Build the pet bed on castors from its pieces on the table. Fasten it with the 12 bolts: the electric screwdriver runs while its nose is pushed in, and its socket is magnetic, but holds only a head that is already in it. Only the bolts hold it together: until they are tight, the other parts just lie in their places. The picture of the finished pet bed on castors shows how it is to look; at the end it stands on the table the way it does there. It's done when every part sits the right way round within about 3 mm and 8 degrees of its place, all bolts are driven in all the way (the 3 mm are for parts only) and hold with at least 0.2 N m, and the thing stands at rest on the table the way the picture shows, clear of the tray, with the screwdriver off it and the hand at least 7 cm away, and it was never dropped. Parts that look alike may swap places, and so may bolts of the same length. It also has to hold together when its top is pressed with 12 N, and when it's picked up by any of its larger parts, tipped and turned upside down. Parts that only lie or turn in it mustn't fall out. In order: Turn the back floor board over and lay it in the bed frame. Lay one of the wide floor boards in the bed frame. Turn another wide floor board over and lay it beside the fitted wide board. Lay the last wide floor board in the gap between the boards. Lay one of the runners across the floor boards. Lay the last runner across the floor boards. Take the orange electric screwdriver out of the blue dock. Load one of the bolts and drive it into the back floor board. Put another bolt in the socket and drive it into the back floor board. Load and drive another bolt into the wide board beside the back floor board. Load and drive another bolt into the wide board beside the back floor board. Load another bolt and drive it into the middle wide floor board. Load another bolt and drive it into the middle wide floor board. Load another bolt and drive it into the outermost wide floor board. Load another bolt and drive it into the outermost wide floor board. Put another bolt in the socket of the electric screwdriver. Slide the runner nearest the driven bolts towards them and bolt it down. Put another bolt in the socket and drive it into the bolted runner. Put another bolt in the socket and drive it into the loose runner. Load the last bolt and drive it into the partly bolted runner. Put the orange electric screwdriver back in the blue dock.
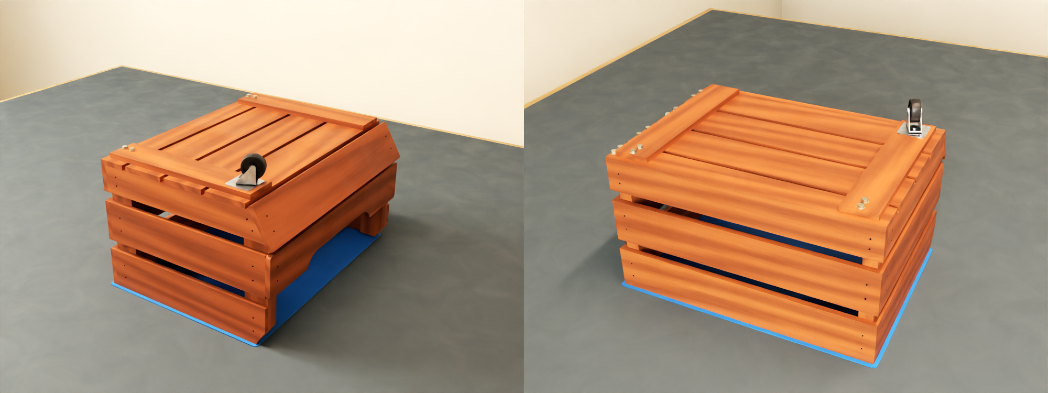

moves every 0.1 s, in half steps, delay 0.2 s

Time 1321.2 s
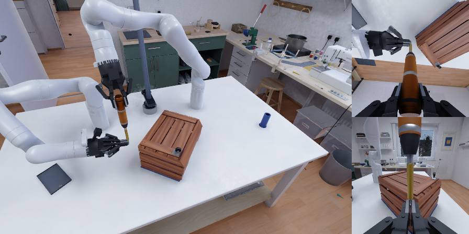C540 R446654391593516533534500406002e317594396 L449601391522588457589501547030e495553466

L502512500
L500512502
L499510504
hold
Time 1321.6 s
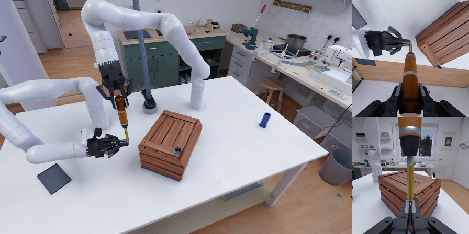C540 R447654391593516533534500406003e317594396 L450602391522587457588501547030e497552466

hold
L498506500
R500498500 L500500500
L500500500
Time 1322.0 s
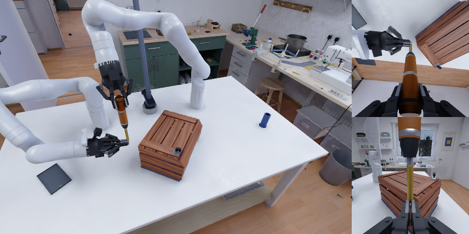C540 R447654392593515534534500406002e317594396 L449602392522587457588501547030e496552466

hold
hold
L500502500
hold
hold
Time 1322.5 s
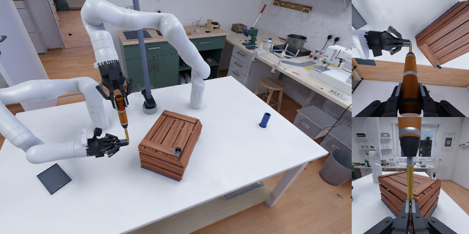C540 R447654392593515533534500406002e317594396 L449602391522587457589500547030e496553466

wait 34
R500500500500500500514
R500500500500500500506
hold
hold
hold
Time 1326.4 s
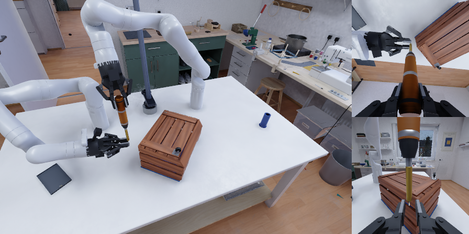C540 R447654392593515534534499406012e317594396 L449603391523587457589499547030e495553466

hold
hold
hold
L500496500
hold
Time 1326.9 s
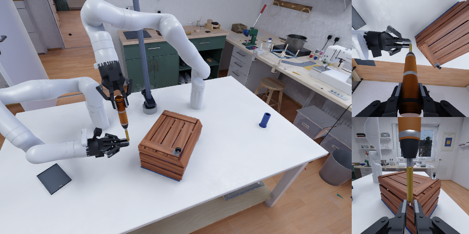C540 R447654392593515533534500406012e317594396 L449602391523588457589500546030e495553466

hold
hold
hold
hold
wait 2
